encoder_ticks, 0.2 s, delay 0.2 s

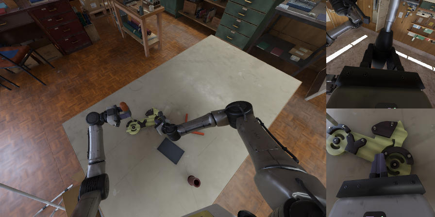R joints 60 31 -110 104 -9 -50 -86, 493 -51 31, 70 39 -60, 48 -88 0, 0. L joints 24 10 -6 77 102 -86 101, 548 104 177, 0 -100 2, 100 0 0, 35. Torso joints 368. Base. Head -16 62. Camera 223 -18 738, 45 -13 -88, -27 -96 0
2732,2401,791,3232,1942,1478,1067,0,2326,2157,1978,2926,3210,1073,3193,35,368,0,0,2048,1869,2754

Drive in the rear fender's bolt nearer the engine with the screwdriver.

2726,2398,786,3221,1946,1482,1067,0,2344,2150,1974,2880,3208,1070,3165,0,367,0,0,2048,1868,2754
